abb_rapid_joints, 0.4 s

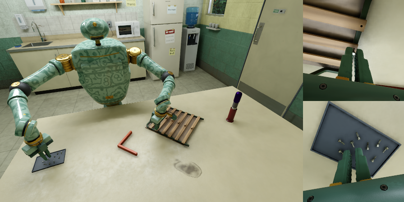R joints 88 45 -93 71 -122 90 132, 586 -341 38, 0 0 -100, -75 67 0, 9. L joints 71 41 -64 77 116 -115 -69, 546 279 45, -14 -12 -98, 67 -75 -1, 6. Torso joints 257. Base. Camera 1193 99 692, -81 19 -55, 25 97 -3
T_ROB_R: MoveAbsJ [88.2,45.1,-92.6,71.2,-121.5,90.3,131.9], vmax, fine, tool0;
T_ROB_R: g_MoveTo 8.6;
T_ROB_L: MoveAbsJ [71.3,41.5,-63.8,77.4,116.0,-114.8,-68.9], vmax, fine, tool0;
T_ROB_L: g_MoveTo 6.3;
Set_torso [257.2];
Set_base [0.0,0.0,0.0];

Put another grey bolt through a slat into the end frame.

T_ROB_R: g_MoveTo 9.3;
T_ROB_L: MoveAbsJ [71.1,41.4,-63.8,77.3,115.5,-114.4,-69.1], vmax, fine, tool0;
T_ROB_L: g_MoveTo 5.5;
Set_base [0.0,-0.2,0.0];
